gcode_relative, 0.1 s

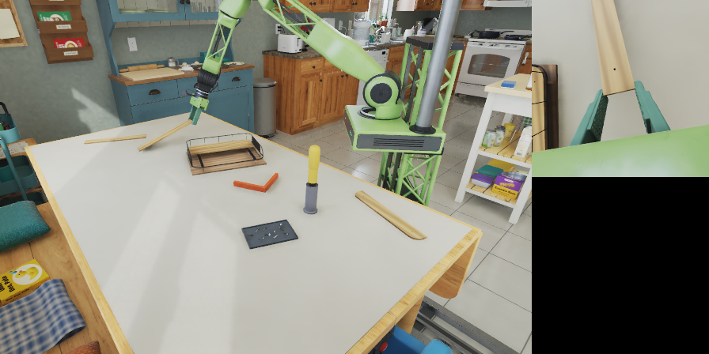R 933 -150 85, 35 28 -89, 64 -77 0, 44. Base. Camera 377 1371 600, 10 -88 -47, -99 -11 -1

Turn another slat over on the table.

G91 G1 X-1.6 Y-1.7 Z-7.0 A-1.7 B1.9 C0.0 S33.8
